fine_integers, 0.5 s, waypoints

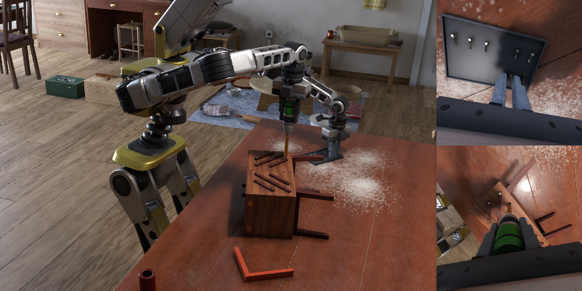R 431 73 302, 0 1 -100, 100 0 0, 37. L 470 486 16, 0 0 -100, 49 87 0, 12. Base. Camera 987 -1352 885, -45 79 -41, 86 50 2
43066,7280,30183,-22199,-22185,-68,3659,46982,48626,1631,-7985,-30365,1,1155,0,0,0

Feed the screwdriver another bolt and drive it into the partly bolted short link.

43157,7238,29784,-22213,-22202,62,0,47071,48586,1603,-7912,-30386,-3,0,1,0,0
